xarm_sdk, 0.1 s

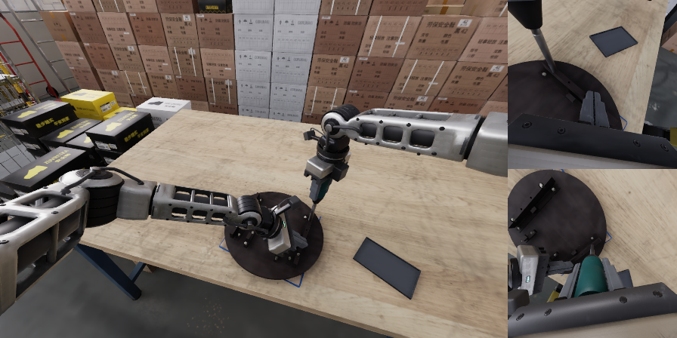R 529 -87 172, 0 0 -100, 75 -66 0, 36. L 436 -59 58, 18 -69 -70, -97 -24 -1, 0. Base. Head 11 40. Camera 122 16 571, 75 15 -64, 19 -98 0
right.set_servo_cartesian([529.1, -87.2, 171.6, -179.8, 0.0, 48.6])
right.set_gripper_position(280)
left.set_servo_cartesian([436.1, -58.6, 58.1, -179.3, -45.5, -76.5])
left.set_gripper_position(3)
base.move(0.0, 0.0, 0.0)
head.move(11.0, 40.0)

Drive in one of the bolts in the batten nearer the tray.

right.set_servo_cartesian([529.1, -88.0, 166.2, -179.8, 0.1, 48.6])
right.set_gripper_position(203)
left.set_servo_cartesian([435.6, -57.6, 53.2, -179.6, -44.9, -76.2])
left.set_gripper_position(40)
